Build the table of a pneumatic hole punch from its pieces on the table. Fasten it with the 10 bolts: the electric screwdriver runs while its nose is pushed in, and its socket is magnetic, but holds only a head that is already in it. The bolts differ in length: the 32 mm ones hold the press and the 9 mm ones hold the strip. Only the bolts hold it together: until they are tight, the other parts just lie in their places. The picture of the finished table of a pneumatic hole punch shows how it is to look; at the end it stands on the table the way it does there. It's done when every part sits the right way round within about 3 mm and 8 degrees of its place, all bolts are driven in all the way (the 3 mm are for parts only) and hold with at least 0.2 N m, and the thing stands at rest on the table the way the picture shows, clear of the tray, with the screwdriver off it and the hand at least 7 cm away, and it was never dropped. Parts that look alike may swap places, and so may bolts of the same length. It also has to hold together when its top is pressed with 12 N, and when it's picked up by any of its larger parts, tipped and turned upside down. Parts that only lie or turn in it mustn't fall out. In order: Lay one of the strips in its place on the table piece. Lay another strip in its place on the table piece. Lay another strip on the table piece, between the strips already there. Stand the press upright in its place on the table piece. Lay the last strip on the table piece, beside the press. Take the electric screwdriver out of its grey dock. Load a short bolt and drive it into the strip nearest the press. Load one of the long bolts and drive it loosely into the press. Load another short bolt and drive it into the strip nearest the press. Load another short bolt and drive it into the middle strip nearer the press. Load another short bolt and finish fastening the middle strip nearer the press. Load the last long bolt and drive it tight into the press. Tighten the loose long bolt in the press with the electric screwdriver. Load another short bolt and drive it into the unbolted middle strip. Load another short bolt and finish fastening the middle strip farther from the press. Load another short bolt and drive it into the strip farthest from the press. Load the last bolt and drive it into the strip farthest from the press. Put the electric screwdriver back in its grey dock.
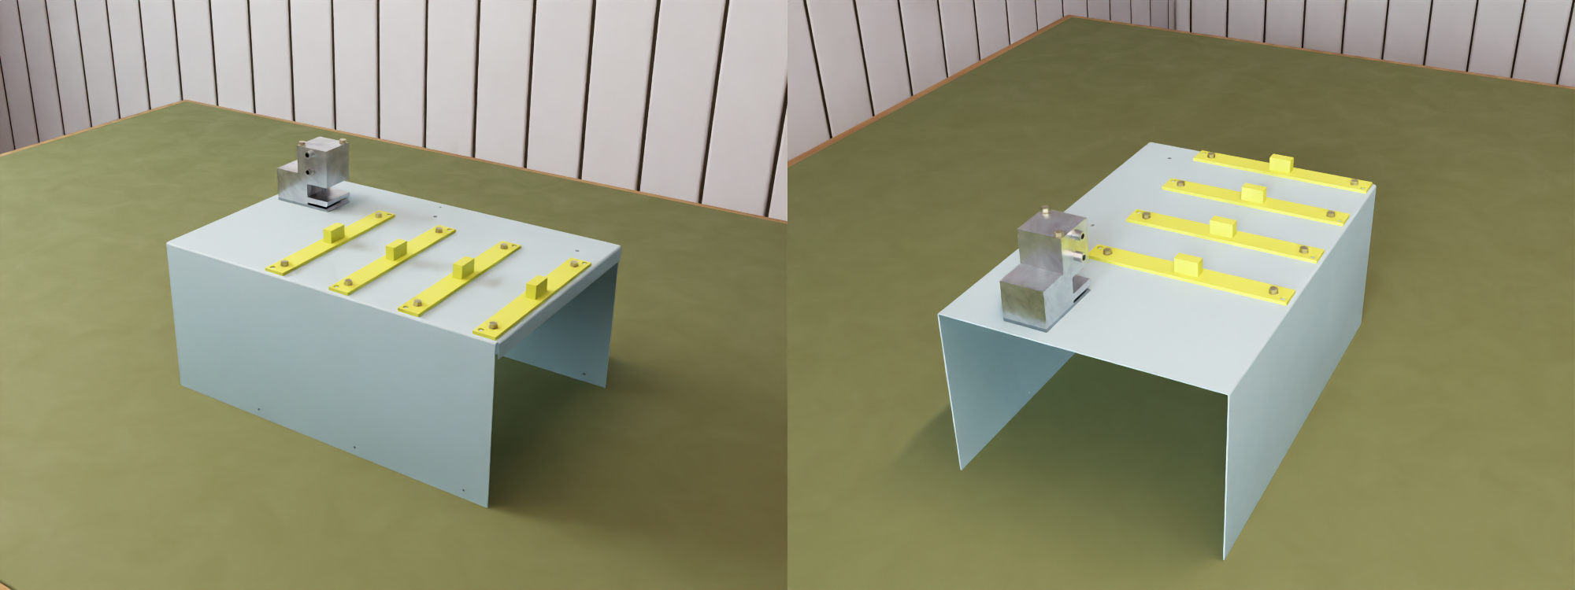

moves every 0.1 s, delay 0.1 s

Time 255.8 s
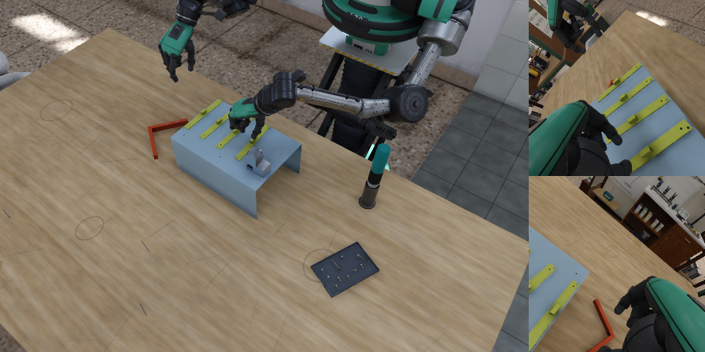C551 R440692498500600501440501420029t515517624i515577625m506544574r490540566l479540559e473688588 L488704451494600493582501443011t515471624i515435626m506456573r490460566l478461559e585682454

L491490485
L495494492
hold
hold
hold
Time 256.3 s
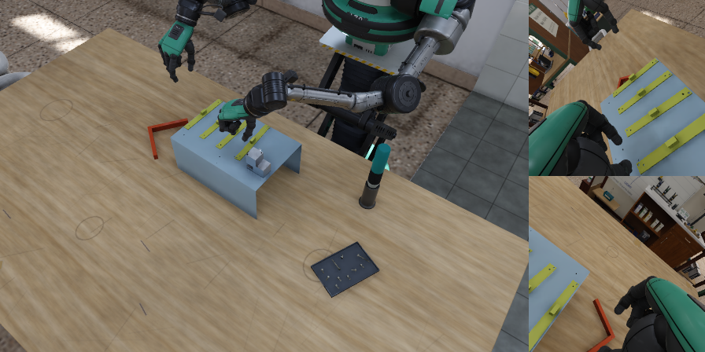C551 R440692498500600501440501420029t515517624i515577625m506544574r490540566l479540559e473688588 L483699445494600493582501443011t515471624i515435626m506457574r490460566l479461559e579675454

hold
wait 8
L502502502
L505506505501498499500
L508511510502496498500
L510515514502495498500
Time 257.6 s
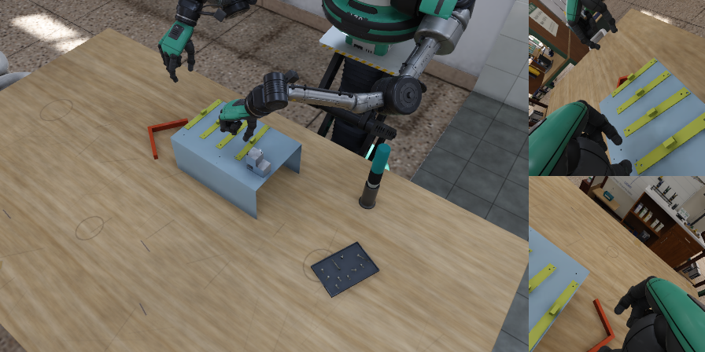C551 R440692498500600501440501420029t515517624i515577625m506544574r490540566l479540559e473688588 L484700446494600493583501444011t515471624i515435626m506457574r490460566l479461559e580676454

L513518516502495497500e516517500
L514520516503495497500
L512519515503495498500t500499500i500501500
L509518512502496498500
L506516507i500503500
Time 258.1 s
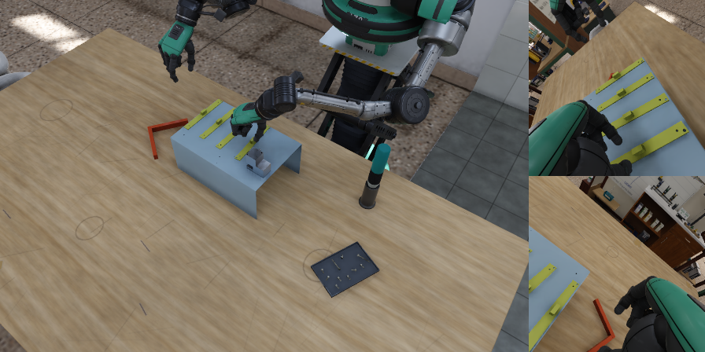C551 R440692498500600501440501420029t515517624i515577625m506544574r490540566l479540559e473688588 L490709454499600497587499451011t515471624i515435626m506457574r490460566l479461559e588685455

L503513504501499499500t500495499i500506498m500500498r500500498l500500498
L501509502t500495499m500500497r500500497
Lt500499500i500499500m500500501r500500501l500500501
hold
Lt500501501i500498501
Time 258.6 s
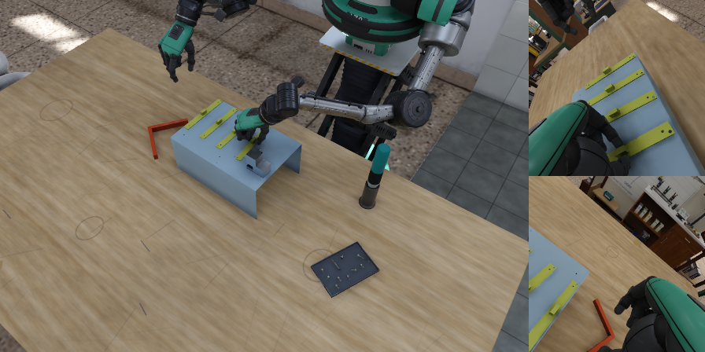C551 R440692498500600501440501420029t515517624i515577625m506544574r490540566l479540559e473688588 L492715456501600498588498453003t515467624i516440624m506457572r491460564l479461558e590688456

Lt500497500i500503500
Lt500496500i500504500
Lt500495500i500504500
Li500504500
Lt499496500i500504500
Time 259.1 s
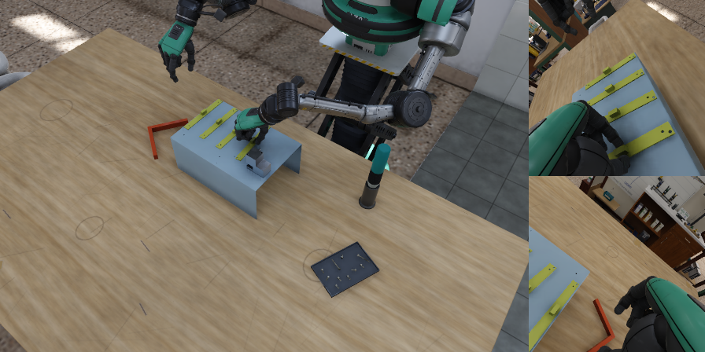C551 R440692498500600501440501420029t515517624i515577625m506544574r490540566l479540559e473688588 L492715456501600498588498453001t515465624i516441625m506457574r491460566l479461560e590688456

Lt500496500i501505500
Lt500499500i500501500
L501499500t501496498i501505498m500500499r500500499l500500499
Lt501495498m500500497r500500497l500500497
Lt500493498i501507498
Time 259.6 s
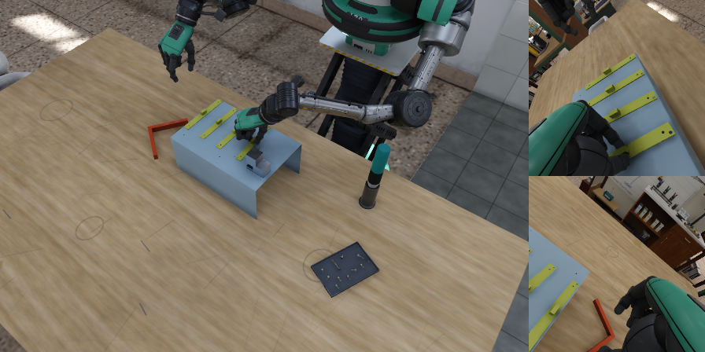C551 R440692498500600501440501420029t515517624i515577625m506544574r490540566l479540559e473688588 L492715456501600498588498453000t515463625i516443626m506457574r491460566l479461560e590688456

Li501506499m500500497r500500497
Lm500500497r500500497l500500498
Li501506498m500500497l500500498
Lm500500497r499499498l500499498
L500499500t501494498l500499498
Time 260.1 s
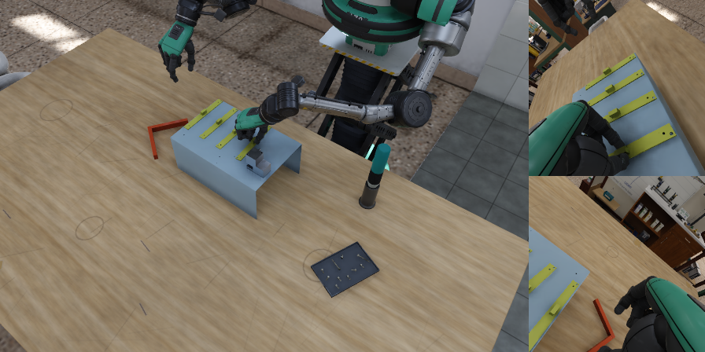C551 R440692498500600501440501420029t515517624i515577625m506544574r490540566l479540559e473688588 L492715456501600498588498453000t515462624i516444626m506457569r491460562l479460556e590688456

L499497500r499499499
L499494501r500499499
L500491500
L501492500
hold
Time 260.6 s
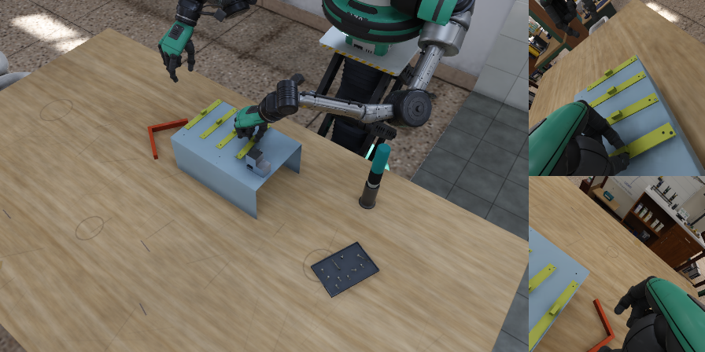C551 R440692498500600501440501420029t515517624i515577625m506544574r490540566l479540559e473688588 L492713456501600498588498453000t515462624i516444626m506457568r490458560l478459554e590688455

hold
L500499500
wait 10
L500500500
L500501500499503501500
L499503501498505502500
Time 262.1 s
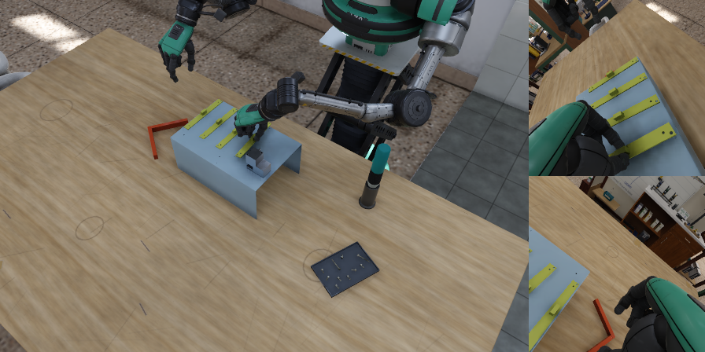C551 R440692498500600501440501420029t515517624i515577625m506544574r490540566l479540559e473688588 L492712456501600498588498453000t515462624i516444626m506457568r490458560l478459554e590687455

L498503501498505502500t502494498
L498503501498505502500
L499502501
L500502501t500494499
L501502501
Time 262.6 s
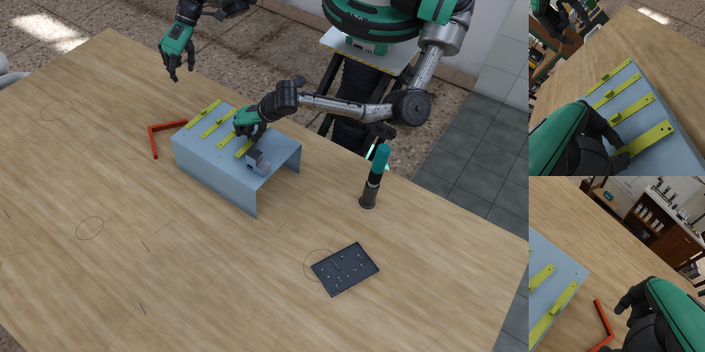C551 R440692498500600501440501420029t515517624i515577625m506544574r490540566l479540559e473688588 L491713456497600495584500446000t516463624i516444626m506457568r490458560l478459554e589687456

hold
L499501500
L498500499t501494498
L499499500
L502499501
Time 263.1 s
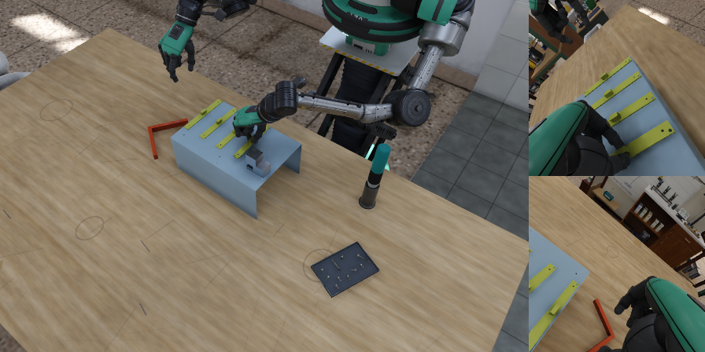C551 R440692498500600501440501420029t515517624i515577625m506544574r490540566l479540559e473688588 L491714456497600495584500446000t516462625i516444626m506457568r490458560l478459554e589688456

L502500499
hold
L501500499
hold
hold
L500500500
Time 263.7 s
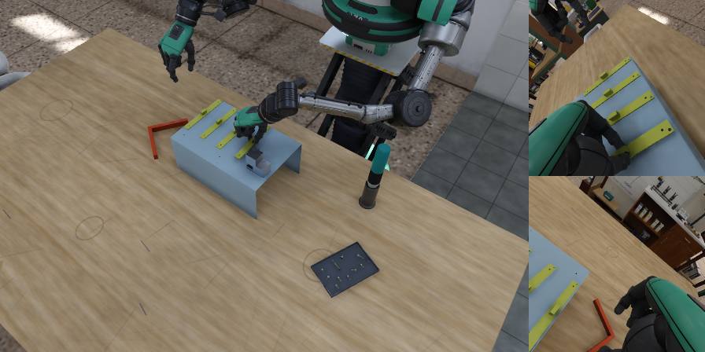C551 R440692498500600501440501420029t515517624i515577625m506544574r490540566l479540559e473688588 L492714456497600495584500446000t516463625i516444626m506457568r490458560l478459554e590688456

hold
L500501501t500494498
L499501502
L498501502
hold
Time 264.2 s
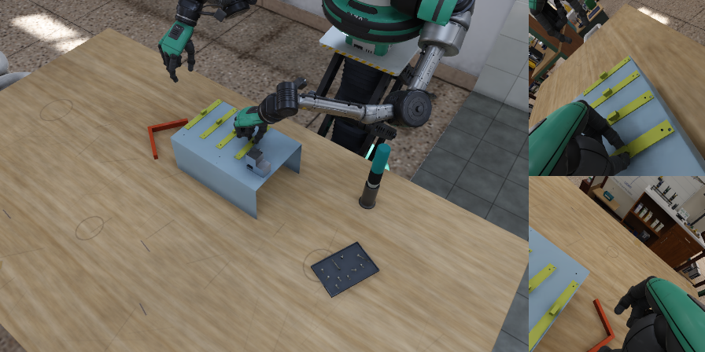C551 R440692498500600501440501420029t515517624i515577625m506544574r490540566l479540559e473688588 L491715456497600495584500446000t516463625i516444626m506457568r490458560l478459554e590688456

hold
L501500499
L502500498
hold
hold
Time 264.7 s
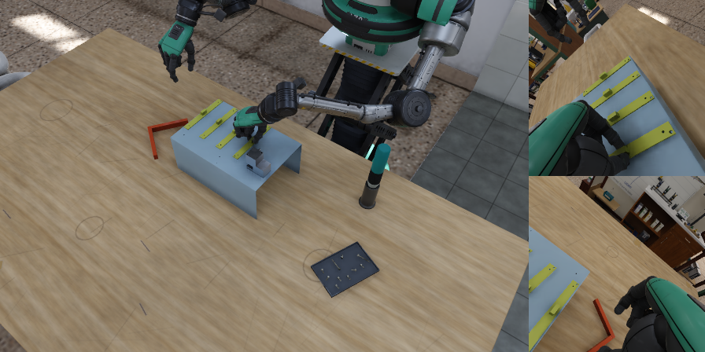C551 R440692498500600501440501420029t515517624i515577625m506544574r490540566l479540559e473688588 L491715456497600495584500446000t516462624i516444626m506457568r490458560l478459554e590688456

L500500501
L499500501
hold
hold
hold
